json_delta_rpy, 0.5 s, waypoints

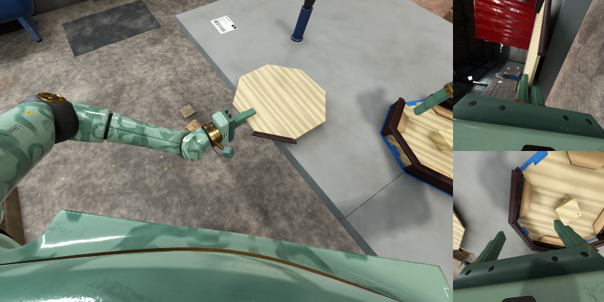R 520 -478 114, 1 9 -100, -4 -100 -9, 100. L 524 -18 23, 64 -77 -1, 0 0 -100, 4. Base. Camera 170 8 492, 43 6 -90, 14 -99 0

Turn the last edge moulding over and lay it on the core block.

{"right": {"position": {"x": -0.2, "y": 0.1, "z": 0.2}}, "left": {"position": {"x": -0.3, "y": 0.2, "z": -14.8}, "rotation": {"roll": -0.3, "pitch": -0.3, "yaw": 0.0}, "grip": 0.00}, "base": {"forward": 0.0, "left": -0.2, "turn_left": 0.0}}
